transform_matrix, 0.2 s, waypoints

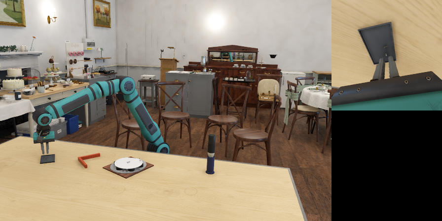R 415 -732 41, -19 -4 -98, 20 -98 0, 12. Base. Camera 2099 -322 671, -96 17 -23, 18 98 2
matrix: 0.960 0.203 -0.191 0.415 0.200 -0.979 -0.035 -0.732 -0.194 -0.004 -0.981 0.041; gripper: 0.012
base: 0.000 0.000 0.000

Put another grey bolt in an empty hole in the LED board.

matrix: 0.902 0.203 -0.382 0.419 0.190 -0.979 -0.072 -0.731 -0.389 -0.008 -0.921 0.051
